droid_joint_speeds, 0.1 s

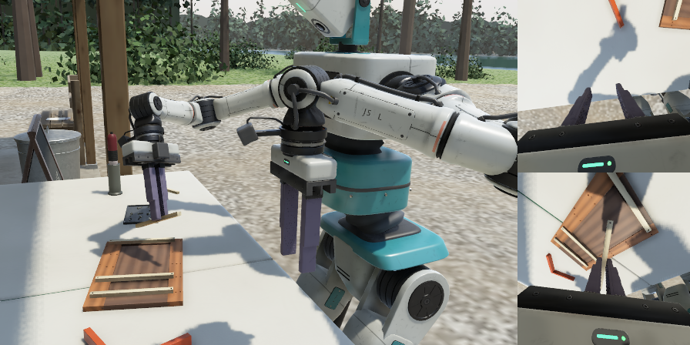R joints 64 38 -63 96 88 -81 -67, 481 -86 876, -1 46 -89, -88 -42 -20, 10. L joints 65 76 -53 127 93 -104 50, 340 330 938, 0 0 -100, 0 -100 0, 56. Torso joints 328. Base. Camera 656 948 1257, -36 -90 -26, -93 37 2

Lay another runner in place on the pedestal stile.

[0.26, -0.22, -0.22, -0.20, -0.22, -0.34, -0.86, 1.00, 0.00, 0.00, 0.00, 0.00, 0.00, 0.00, 0.00, 0.56, 0.000, 0.000, 0.000, 0.00]
